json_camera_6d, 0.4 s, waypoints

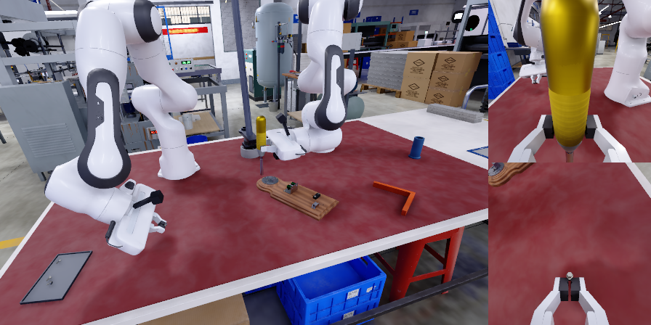R -235 179 693, 74 49 46, 9 61 -79, 3. L 63 -57 852, -98 13 -16, -20 -43 88, 33. Camera 519, -6 -90 -44
{"right": {"position": [-0.235, 0.179, 0.693], "rotation": [0.666, -0.625, -0.407, 0.088, 0.608, -0.789], "gripper": 0.003}, "left": {"position": [0.063, -0.057, 0.852], "rotation": [-0.043, -0.895, -0.444, -0.199, -0.428, 0.882], "gripper": 0.033}}

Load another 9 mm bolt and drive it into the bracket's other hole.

{"right": {"position": [-0.133, 0.138, 0.733], "rotation": [0.326, -0.830, -0.452, 0.226, 0.533, -0.816], "gripper": 0.005}, "left": {"position": [0.012, -0.043, 0.751], "rotation": [-0.043, -0.897, -0.441, -0.069, -0.438, 0.897], "gripper": 0.000}}
